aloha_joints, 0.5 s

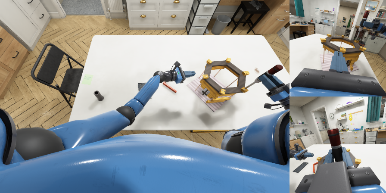R joints 72 27 79 92 -94 -74, 443 -616 335, 92 38 2, 38 -92 0, 29. L joints -35 29 60 84 -44 93, 549 -305 218, 18 -98 -10, -98 -19 0, 2. Torso joints 681. Base. Head 0 64. Camera 91 1 826, 44 0 -90, 0 -100 0
[-0.617, 0.504, 1.039, 1.460, -0.765, 1.631, 0.02, 1.257, 0.467, 1.386, 1.612, -1.643, -1.285, 0.31, 0.681, 0.000, 0.000, 0.000, 0.001, 1.119]

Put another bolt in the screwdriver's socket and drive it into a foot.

[-0.616, 0.500, 1.046, 1.458, -0.765, 1.635, 0.00, 1.257, 0.485, 1.418, 1.612, -1.665, -1.237, 0.00, 0.681, 0.000, 0.000, 0.000, 0.004, 1.119]
